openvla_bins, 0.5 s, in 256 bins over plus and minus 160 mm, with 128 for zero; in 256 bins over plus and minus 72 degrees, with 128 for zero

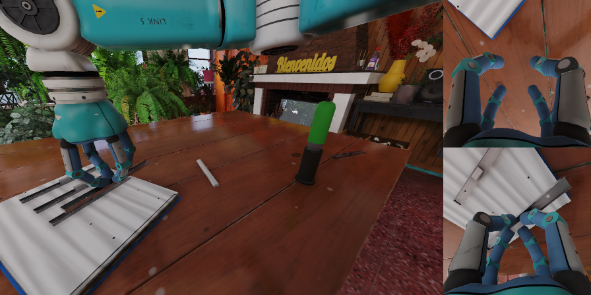R -189 49 257, 1 90 43, 92 16 -36, 8, tips 0 -11 121, 14 0 121, 0 10 120, -14 0 121. L -467 57 172, 0 90 43, 91 18 -37, 48, tips 0 30 123, 31 0 123, 0 -31 123, -31 0 123. Base. Head -29 25. Camera 244, 0 -91 -42

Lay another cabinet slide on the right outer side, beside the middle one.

115 163 146 128 128 129 15 128 128 128 128 128 128 128 128 128 128 128 128 128 128 128 128 128 128 96 128 128 128 128 128 128 128 128 128 128 128 128 128 128 128 128 128
